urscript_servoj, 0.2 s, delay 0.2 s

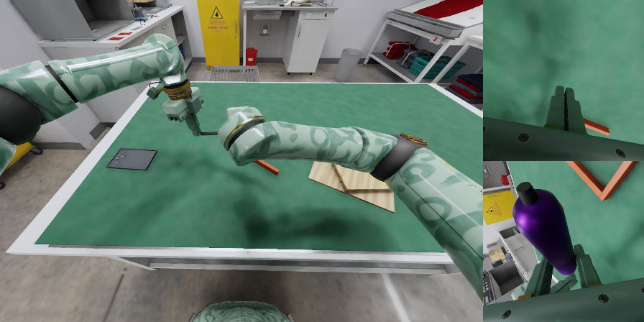R joints 90 15 -78 116 65 -120 29, 571 17 162, 79 13 -59, -59 -9 -81, 31. L joints 111 26 -95 69 137 -103 140, 627 146 118, -6 -16 -99, 91 -41 1, 2. Torso joints 188. Base. Head 0 50. Camera 215 0 455, 65 0 -76, 0 -100 0
servoj([1.5646, 0.2540, -1.3631, 2.0174, 1.1380, -2.0866, 0.5091]) # right
rq_move(184) # right
servoj([1.9335, 0.4569, -1.6623, 1.2074, 2.3878, -1.8014, 2.4498]) # left
rq_move(251) # left
set_torso([0.188])
set_base([0.000, 0.000, 0.0000])
set_head([0.0006, 0.8666])

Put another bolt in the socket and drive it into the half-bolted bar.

servoj([1.5663, 0.2445, -1.3645, 2.0168, 1.1504, -2.1098, 0.5243]) # right
rq_move(254) # right
servoj([1.9341, 0.4571, -1.6622, 1.2082, 2.3903, -1.8026, 2.4500]) # left
rq_move(255) # left
